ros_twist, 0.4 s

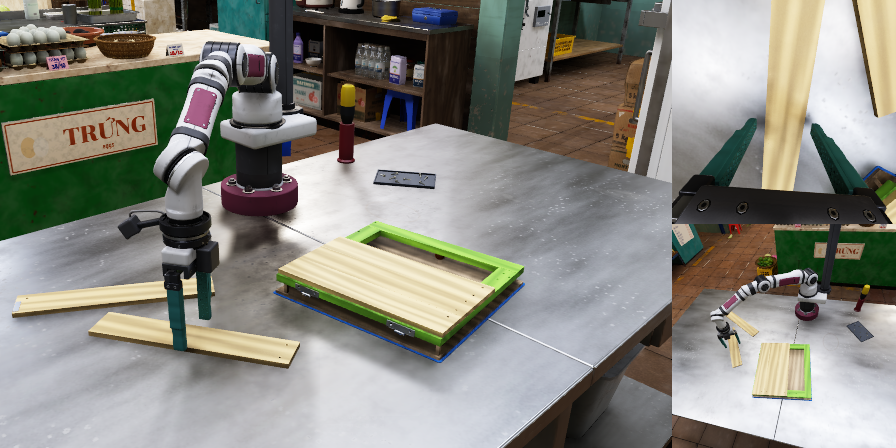R 373 -422 27, 1 -1 -100, -53 85 -1, 76. Camera 1113 -875 559, -65 65 -40, 70 71 2

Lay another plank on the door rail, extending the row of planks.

twist: {linear: {x: 0.000, y: 0.000, z: -0.022}, angular: {x: 0.00, y: 0.00, z: 0.00}}
gripper: {position: 0.076}
